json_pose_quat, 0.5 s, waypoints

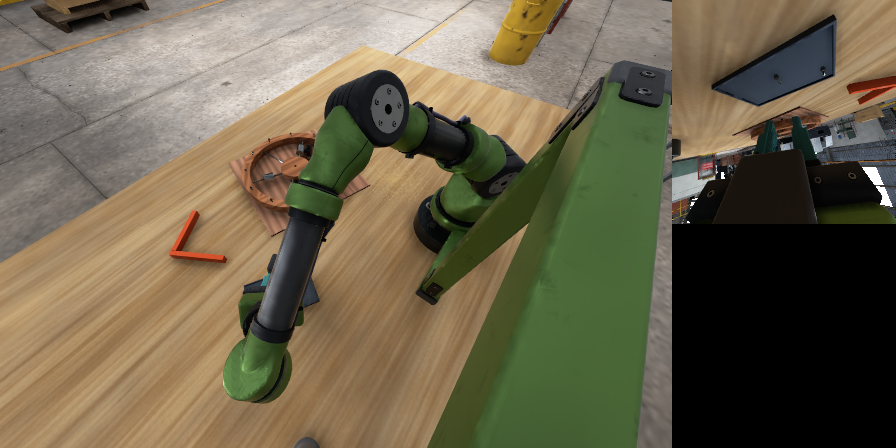R 218 374 74, 54 -52 -66, 74 67 8, 24. Camera 23 444 534, 34 -44 -83, -79 -61 0
{"arm": {"position": [0.218, 0.374, 0.074], "rotation": [0.389, 0.383, 0.827, -0.132], "gripper": 0.024}}

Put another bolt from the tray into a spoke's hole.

{"arm": {"position": [0.208, 0.393, 0.044], "rotation": [0.388, 0.324, 0.850, -0.147]}}
